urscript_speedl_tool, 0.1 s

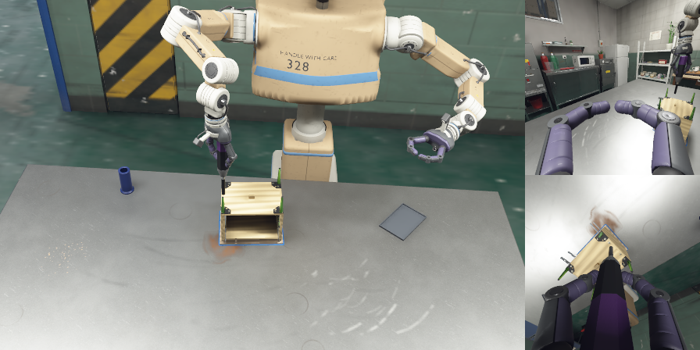R -87 1101 1306, 8 99 9, -73 -1 69, 27, tips 0 -26 146, 0 18 146. L 471 1057 1286, -74 0 -68, -68 -1 74, 5, tips 0 11 130, 0 -11 131. Base. Camera 1416, 2 66 75, 100 -3 0

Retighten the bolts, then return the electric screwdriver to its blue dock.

speedl(in_tool([-0.086, 0.082, 0.013, 0.03, -0.05, -0.09]), a=5) # right
rq_move(232) # right
set_thumb([0.000, 0.000, 0.000]) # right
set_index([0.000, 0.000, 0.000]) # right
speedl(in_tool([0.000, 0.000, 0.000, 0.00, 0.00, 0.00]), a=5) # left
rq_move(244) # left
set_thumb([0.000, 0.000, 0.000]) # left
set_index([0.000, 0.000, 0.000]) # left
set_base([0.000, 0.000, 0.00])
